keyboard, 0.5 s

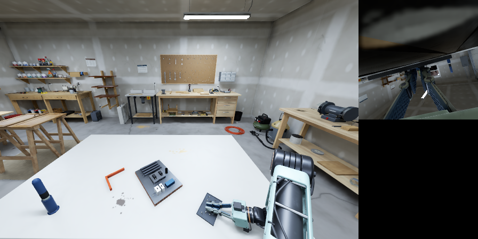R 169 697 434, -88 30 37, -39 0 -92, 11. Base. Camera 719, 0 37 93, 100 0 0

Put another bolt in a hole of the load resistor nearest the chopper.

> f2
